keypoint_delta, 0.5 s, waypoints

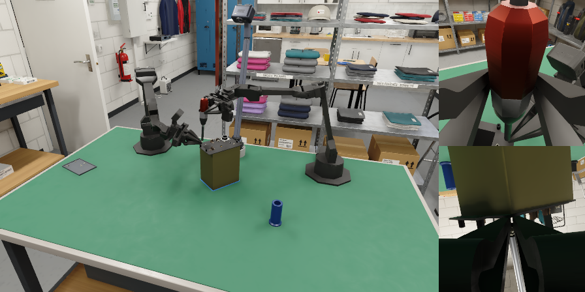R -84 551 1125, 94 29 -18, 21 -8 98, 2. L -63 412 1125, -72 25 -65, -68 -3 74, 33. Camera 1507, 0 45 89, 100 0 0

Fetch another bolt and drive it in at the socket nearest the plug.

R500500500501499505499500496 L495495499509507492496505507
